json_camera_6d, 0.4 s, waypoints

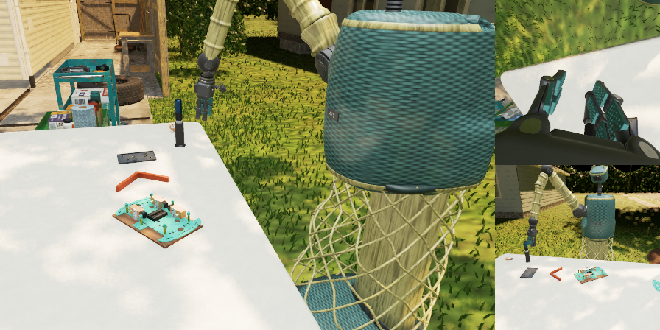R -193 -228 1660, -14 84 53, -24 49 -84, 50. Base. Camera 599, 3 -92 -40
{"arm": {"position": [-0.193, -0.228, 1.660], "rotation": [0.960, 0.247, -0.134, -0.243, 0.488, -0.838], "gripper": 0.050}, "base": [0.000, 0.000, 0.000]}

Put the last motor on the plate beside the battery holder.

{"arm": {"position": [-0.276, -0.244, 1.748], "rotation": [0.752, 0.564, -0.342, -0.603, 0.378, -0.702], "gripper": 0.050}, "base": [0.000, 0.000, 0.000]}
